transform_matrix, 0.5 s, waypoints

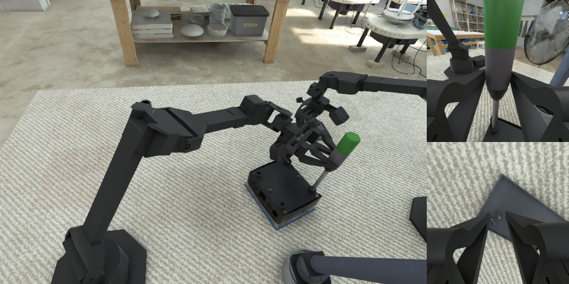R 470 -177 43, 7 4 -100, 57 -82 1, 22. L 181 -83 207, -76 -63 -14, -64 77 1, 32. Camera -121 261 625, 67 -13 -73, -14 -99 5
right matrix: 0.819 0.569 0.072 0.470 0.568 -0.822 0.042 -0.177 0.083 0.006 -0.997 0.043; gripper: 0.022
left matrix: -0.100 -0.638 -0.764 0.181 -0.098 0.770 -0.630 -0.083 0.990 0.012 -0.140 0.207; gripper: 0.032

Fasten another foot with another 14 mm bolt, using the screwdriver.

right matrix: 0.821 0.567 0.065 0.470 0.566 -0.823 0.038 -0.177 0.075 0.005 -0.997 0.042
left matrix: -0.112 -0.640 -0.760 0.181 -0.095 0.768 -0.633 -0.082 0.989 0.002 -0.147 0.210; gripper: 0.028
